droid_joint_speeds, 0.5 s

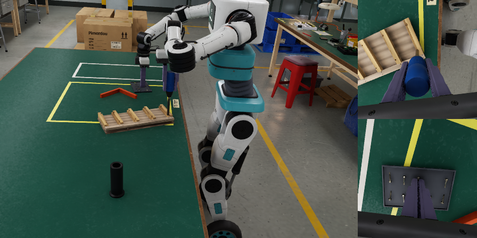R joints 68 45 -94 93 -107 72 -141, 456 -238 15, 0 0 -100, -22 98 0, 2. L joints 73 44 -81 133 -101 96 8, 307 142 163, 0 0 -100, -98 -18 0, 35. Torso joints 395. Base. Camera 314 1519 724, -4 -89 -46, -100 0 7

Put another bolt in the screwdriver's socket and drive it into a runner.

[0.00, 0.00, 0.00, 0.00, 0.00, 0.00, 0.00, 1.00, 0.00, 0.01, 0.00, 0.00, 0.00, 0.00, -0.01, 1.00, 0.000, 0.000, 0.000, 0.000]
